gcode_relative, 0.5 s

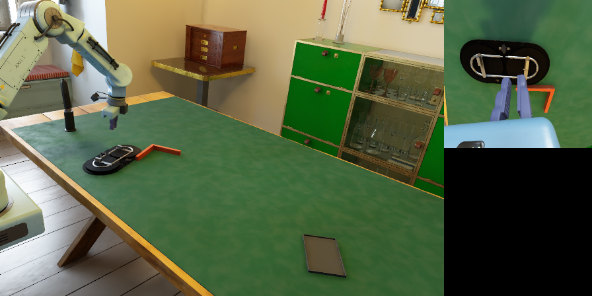R 576 185 125, -8 11 -99, 80 59 0, 12. Base. Camera -91 -947 640, 69 59 -42, 68 -73 8

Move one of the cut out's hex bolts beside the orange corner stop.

G91 G1 X2.4 Y-25.8 Z-14.3 A-1.2 B-1.0 C-20.4 S11.7
